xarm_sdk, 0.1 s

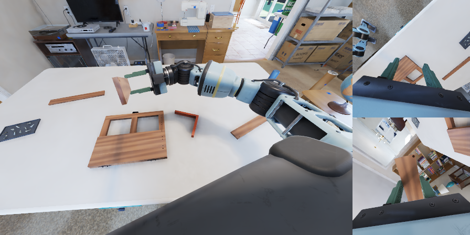R 593 -15 1009, 0 100 0, -50 0 -87, 44. L 414 309 1004, 21 0 -98, 92 34 19, 62. Base. Head -22 50. Camera 202 -30 1252, 60 -24 -77, -38 -93 0
right.set_servo_cartesian([593.1, -15.4, 1009.0, -90.2, 29.9, -0.3])
right.set_gripper_position(339)
left.set_servo_cartesian([413.6, 308.8, 1004.4, 168.8, 4.2, 109.2])
left.set_gripper_position(479)
base.move(0.0, 0.0, 0.0)
head.move(-22.2, 50.0)

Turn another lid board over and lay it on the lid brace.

right.set_servo_cartesian([593.5, -14.4, 1008.5, -90.2, 30.1, -0.2])
right.set_gripper_position(262)
left.set_servo_cartesian([414.3, 309.6, 1004.0, 168.8, 4.2, 109.2])
base.move(-16.8, -9.1, -3.9)
